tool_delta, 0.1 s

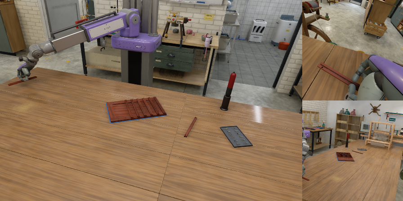R -802 630 1211, -4 93 -36, -88 14 46, 0, tips 18 37 104, 19 58 104, 7 33 75, -8 30 68, -17 30 62. Base. Camera 663, 3 52 86, 100 -5 0

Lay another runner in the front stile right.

R519447507503498495500t500504497i500498499m500500500r500500499l500500500 B500500500
